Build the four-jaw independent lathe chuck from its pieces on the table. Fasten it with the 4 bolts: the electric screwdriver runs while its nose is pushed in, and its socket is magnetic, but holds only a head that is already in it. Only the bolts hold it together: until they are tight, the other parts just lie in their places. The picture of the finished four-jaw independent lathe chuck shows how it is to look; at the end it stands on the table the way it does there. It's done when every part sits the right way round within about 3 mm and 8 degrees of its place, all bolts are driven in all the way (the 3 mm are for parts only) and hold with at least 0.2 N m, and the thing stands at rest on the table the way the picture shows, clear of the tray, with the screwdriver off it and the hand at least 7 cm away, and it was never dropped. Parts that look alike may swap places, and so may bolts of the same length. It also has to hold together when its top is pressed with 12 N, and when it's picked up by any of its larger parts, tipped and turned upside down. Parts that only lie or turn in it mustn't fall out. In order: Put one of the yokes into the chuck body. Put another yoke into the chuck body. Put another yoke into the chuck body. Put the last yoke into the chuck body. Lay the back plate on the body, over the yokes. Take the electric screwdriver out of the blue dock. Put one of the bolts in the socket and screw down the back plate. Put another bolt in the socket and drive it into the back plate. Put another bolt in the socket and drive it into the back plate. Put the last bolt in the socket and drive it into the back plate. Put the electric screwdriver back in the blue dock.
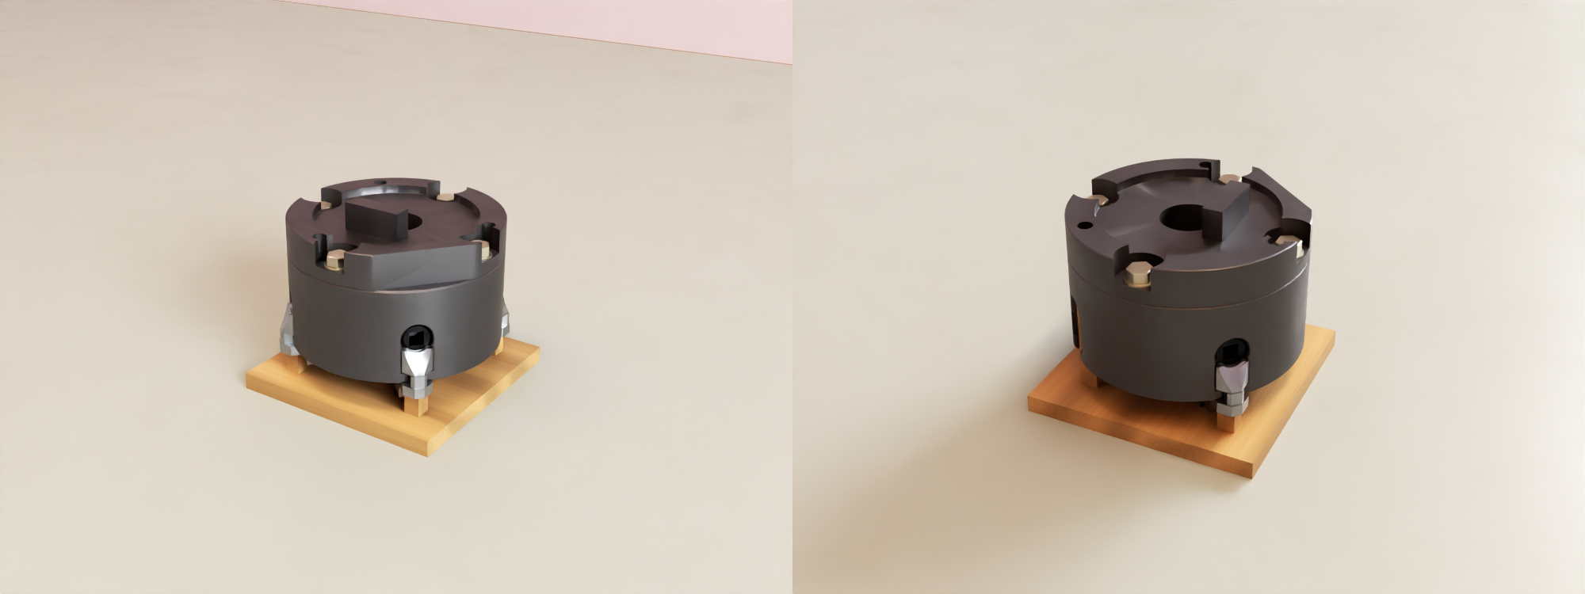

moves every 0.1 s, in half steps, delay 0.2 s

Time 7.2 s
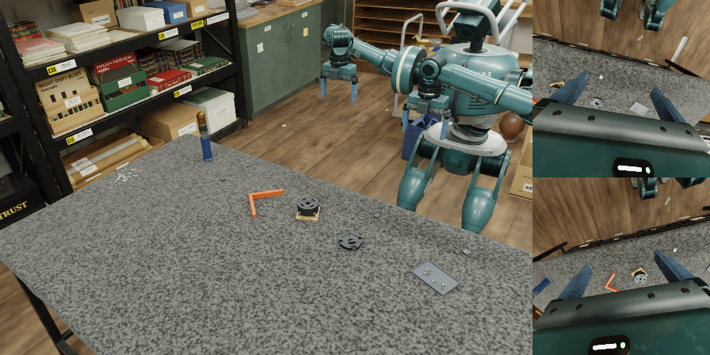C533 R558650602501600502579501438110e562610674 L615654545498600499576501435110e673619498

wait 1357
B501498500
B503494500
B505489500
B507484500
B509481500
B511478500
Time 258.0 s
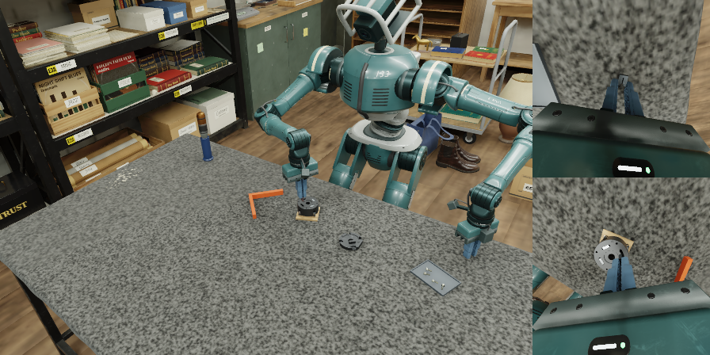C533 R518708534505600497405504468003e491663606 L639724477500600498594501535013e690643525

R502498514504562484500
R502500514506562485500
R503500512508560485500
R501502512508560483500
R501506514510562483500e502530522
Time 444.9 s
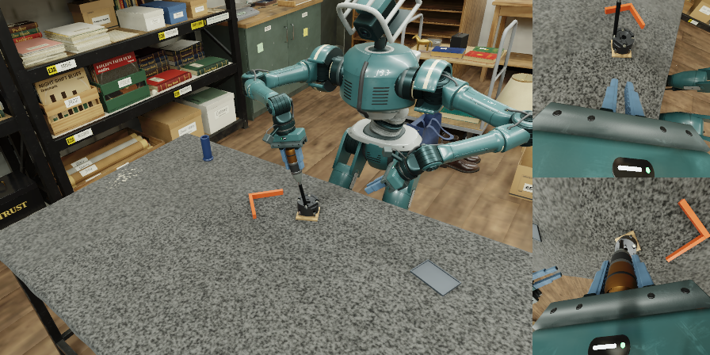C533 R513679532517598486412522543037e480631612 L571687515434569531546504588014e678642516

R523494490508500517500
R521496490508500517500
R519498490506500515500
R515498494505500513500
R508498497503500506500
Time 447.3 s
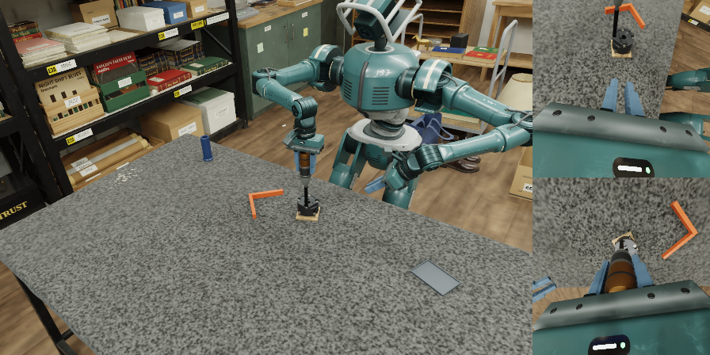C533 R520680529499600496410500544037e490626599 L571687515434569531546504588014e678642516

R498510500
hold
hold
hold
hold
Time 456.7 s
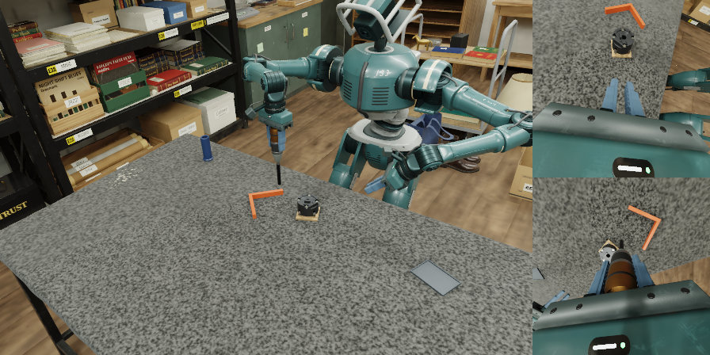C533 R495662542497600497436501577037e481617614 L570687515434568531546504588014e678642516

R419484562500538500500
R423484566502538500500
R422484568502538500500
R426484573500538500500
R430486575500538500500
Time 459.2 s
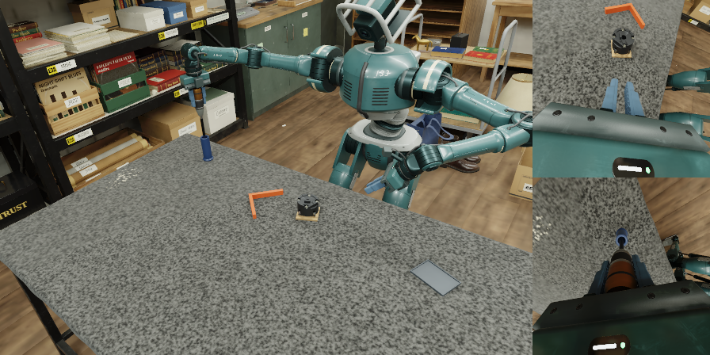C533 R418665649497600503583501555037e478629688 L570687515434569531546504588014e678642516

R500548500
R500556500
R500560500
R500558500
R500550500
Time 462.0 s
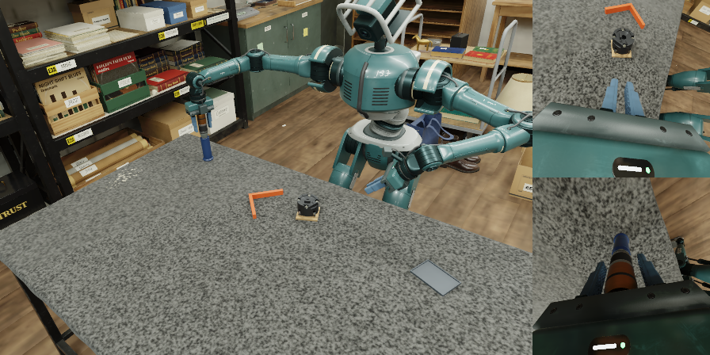C533 R418694649497600503583500555055e480633691 L570687515434569531546504588014e678642516

R500482500
R500466500
R500450498
R500438498
R500430498e497484494
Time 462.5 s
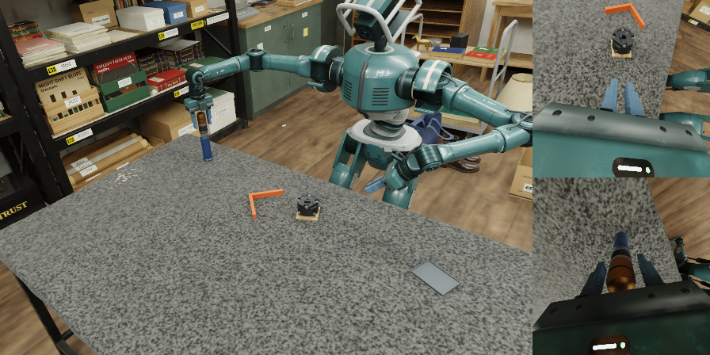C533 R418690649498600503583500555055e480633691 L570687515434569531546504588014e678642516

R502436500
R500452500
R498472500
R498484500
hold
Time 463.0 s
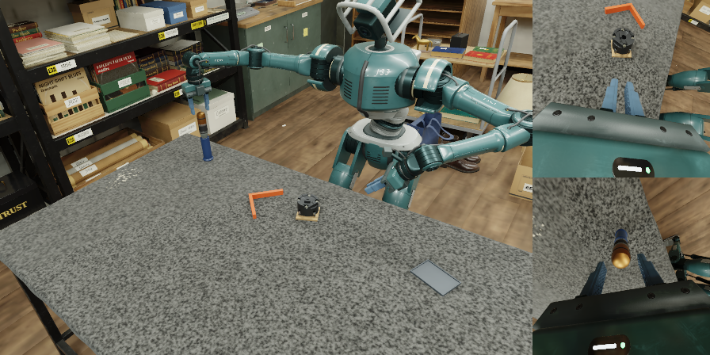C533 R418672649497600503583501555055e479630690 L570687515434569531546504588014e678641516

hold
hold
hold
hold
hold
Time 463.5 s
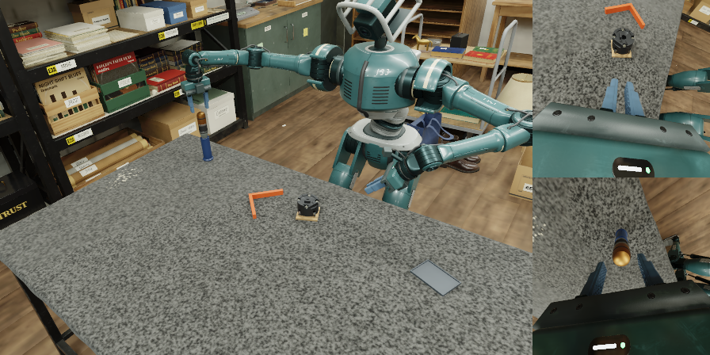C533 R418671649497600503583500555055e479630689 L570687515434569531546504588014e678641516

hold
hold
hold
hold
hold
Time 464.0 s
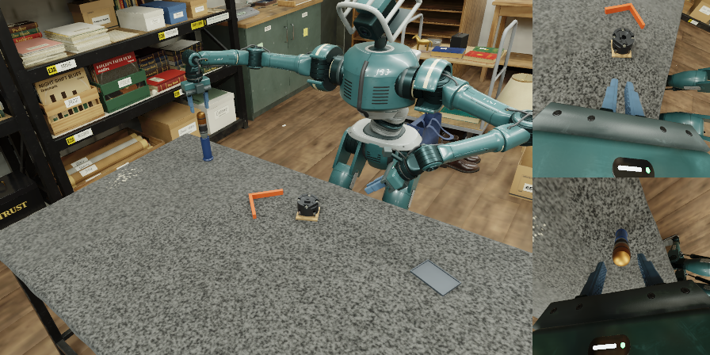C533 R418671649497600503583500555055e479630689 L570687515434569531546504588014e678641516

done
